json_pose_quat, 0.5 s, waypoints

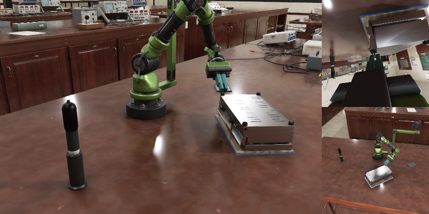R 277 147 126, 58 -58 -58, 71 71 1, 6. Camera 789 -906 479, -58 74 -35, 79 62 0
{"arm": {"position": [0.277, 0.147, 0.126], "rotation": [0.426, 0.340, 0.820, -0.174], "gripper": 0.006}}

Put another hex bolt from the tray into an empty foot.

{"arm": {"position": [0.278, 0.149, 0.123], "rotation": [0.425, 0.340, 0.820, -0.175], "gripper": 0.000}}
